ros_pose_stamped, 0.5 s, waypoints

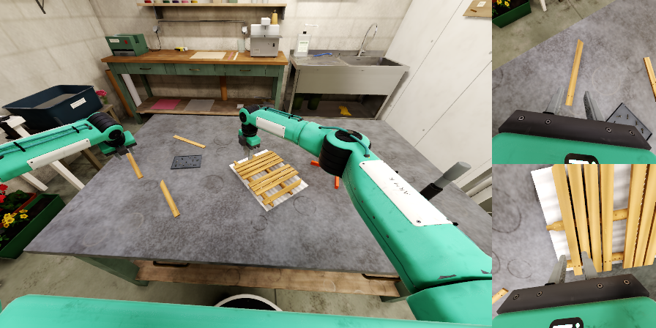R 744 28 76, -3 4 -100, -81 -59 0, 30. L 660 561 130, 35 34 -87, 71 -70 1, 40. Base. Camera 139 7 596, 72 4 -69, 5 -100 0
right_pose: {position: {x: 0.7436, y: 0.0281, z: 0.0755}, orientation: {x: -0.890, y: 0.454, z: 0.025, w: 0.011}}
right_gripper: {position: 0.0301}
left_pose: {position: {x: 0.6597, y: 0.5606, z: 0.1296}, orientation: {x: -0.893, y: -0.373, z: -0.234, w: 0.093}}
left_gripper: {position: 0.0404}
base: {forward: 0.0000, left: 0.0000, turn_left: 0.000}

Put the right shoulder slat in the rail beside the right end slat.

right_pose: {position: {x: 0.7433, y: 0.0279, z: 0.0757}, orientation: {x: -0.890, y: 0.454, z: 0.025, w: 0.011}}
left_pose: {position: {x: 0.6606, y: 0.5584, z: 0.0432}, orientation: {x: -0.928, y: -0.370, z: -0.037, w: 0.015}}
base: {forward: 0.0001, left: 0.0000, turn_left: 0.000}
